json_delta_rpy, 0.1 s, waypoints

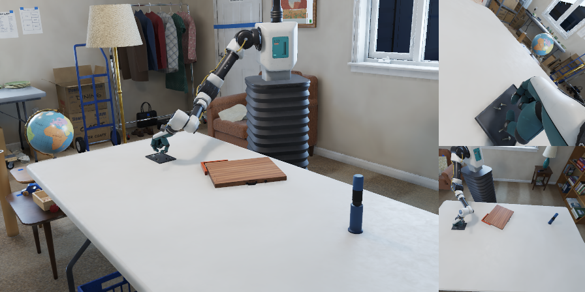R 255 -665 37, -6 -8 -99, -61 -78 10, 4, tips 18 33 106, 18 61 108, 6 44 74, -10 40 66, -21 39 59. Base. Camera 2347 -584 692, -95 10 -29, 12 99 -4

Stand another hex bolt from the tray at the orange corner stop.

{"arm": {"position": {"x": 0.3, "y": 1.0, "z": 0.3}, "rotation": {"roll": -0.1, "pitch": 0.0, "yaw": 0.0}, "thumb": {"thumb_x": 0.0, "thumb_y": -0.2, "thumb_z": 0.0}, "index": {"index_x": -0.5, "index_y": -0.2, "index_z": 0.0}, "middle": {"middle_x": -0.3, "middle_y": -0.6, "middle_z": -0.8}, "ring": {"ring_x": 0.0, "ring_y": -0.1, "ring_z": -0.8}, "little": {"little_x": 0.3, "little_y": 0.0, "little_z": -0.8}}, "base": {"forward": -0.2, "left": -0.1, "turn_left": 0.0}}
